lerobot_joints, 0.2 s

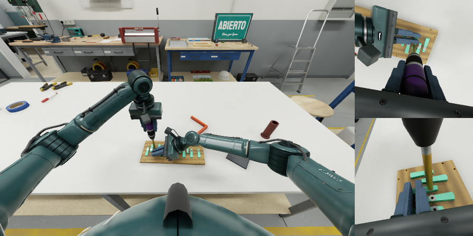R joints 56 20 -89 79 114 -28 115, 440 112 33, 0 86 -51, 100 0 0, 7. L joints 61 24 -53 98 64 -115 59, 467 115 177, 2 0 -100, -1 100 0, 32. Torso joints 380. Base. Head 0 42. Camera 112 0 555, 74 0 -67, 0 -100 0
{"right_j1.pos": 56.4, "right_j2.pos": 19.8, "right_j3.pos": -89.3, "right_j4.pos": 79.2, "right_j5.pos": 114.1, "right_j6.pos": -28.4, "right_j7.pos": 115.4, "right_grip.pos": 7, "left_j1.pos": 60.7, "left_j2.pos": 24.4, "left_j3.pos": -52.8, "left_j4.pos": 98.3, "left_j5.pos": 64.1, "left_j6.pos": -115.0, "left_j7.pos": 59.3, "left_grip.pos": 29, "t1.pos": 379.8, "forward.pos": 0.0, "left.pos": 0.0, "turn_left.pos": 0.0, "pan.pos": 0.1, "tilt.pos": 42.0}

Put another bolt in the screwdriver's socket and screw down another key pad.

{"right_j1.pos": 56.2, "right_j2.pos": 19.7, "right_j3.pos": -89.4, "right_j4.pos": 78.9, "right_j5.pos": 114.0, "right_j6.pos": -28.4, "right_j7.pos": 115.3, "right_grip.pos": 8, "left_j1.pos": 62.6, "left_j2.pos": 25.3, "left_j3.pos": -54.3, "left_j4.pos": 98.5, "left_j5.pos": 66.2, "left_j6.pos": -114.2, "left_j7.pos": 59.9, "left_grip.pos": 0, "t1.pos": 380.7, "forward.pos": 0.0, "left.pos": -0.1, "turn_left.pos": 0.0, "pan.pos": 0.2, "tilt.pos": 42.0}
